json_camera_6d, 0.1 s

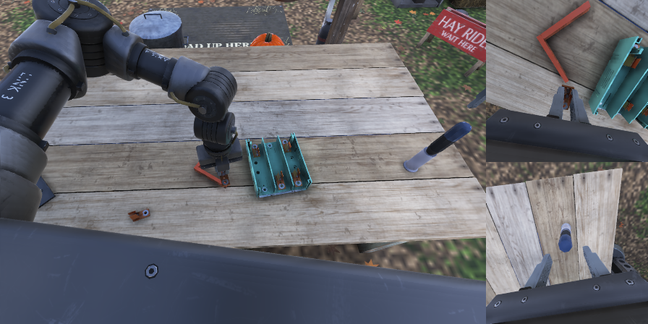R 598 -119 545, 0 50 87, 17 85 -49, 60. L -61 25 658, 0 50 87, 97 -23 13, 13. Base. Head 7 60. Camera 691, 0 -50 -87
{"right": {"position": [0.598, -0.119, 0.545], "rotation": [0.986, -0.144, 0.084, 0.167, 0.854, -0.494], "gripper": 0.060}, "left": {"position": [-0.061, 0.025, 0.658], "rotation": [-0.262, -0.837, 0.480, 0.965, -0.227, 0.131], "gripper": 0.013}, "base": [0.000, 0.000, 0.000], "head": [0.122, 1.049]}

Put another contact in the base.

{"right": {"position": [0.597, -0.120, 0.544], "rotation": [0.986, -0.144, 0.084, 0.167, 0.854, -0.493], "gripper": 0.060}, "left": {"position": [-0.003, 0.017, 0.655], "rotation": [-0.206, -0.848, 0.488, 0.979, -0.181, 0.099], "gripper": 0.003}, "base": [0.000, 0.000, 0.000], "head": [0.122, 1.049]}
